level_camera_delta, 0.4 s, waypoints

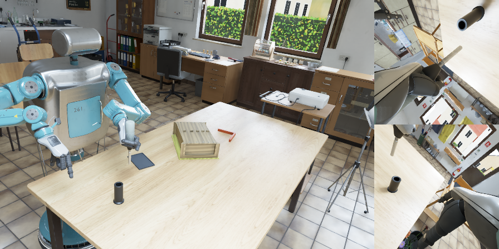R -417 625 890, 0 100 1, 83 0 -56, 72, tips 15 -12 123, 15 105 124, 7 44 74. L -128 562 1021, 95 27 -17, 25 -28 93, 0, tips 35 -65 102, 19 -35 71, 5 -35 70. Base. Camera 841, 4 40 91, 100 -10 0

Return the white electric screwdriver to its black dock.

R501499501500500500500t500500500i500500500m500500499 L501499502500500501500t497493496i503491484m501493484 B494458474
